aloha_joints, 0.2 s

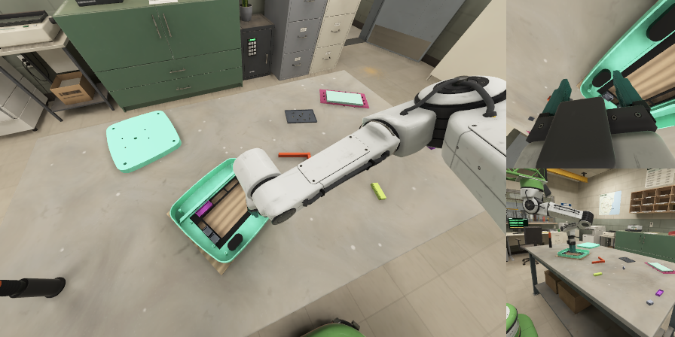R joints 43 81 -119 134 66 -89 -71, 668 57 843, -3 -21 -98, 20 96 -21, 81. Torso joints 434. Base. Head -20 56. Camera 509 171 1343, 52 -19 -83, -34 -94 0
[0.744, 1.406, -2.073, 2.347, 1.148, -1.552, -1.247, 0.86, 0.434, 0.000, 0.000, 0.000, -0.347, 0.979]

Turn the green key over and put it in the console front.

[0.835, 1.426, -2.103, 2.366, 1.144, -1.605, -1.107, 0.86, 0.434, 0.000, 0.000, 0.000, -0.346, 0.979]
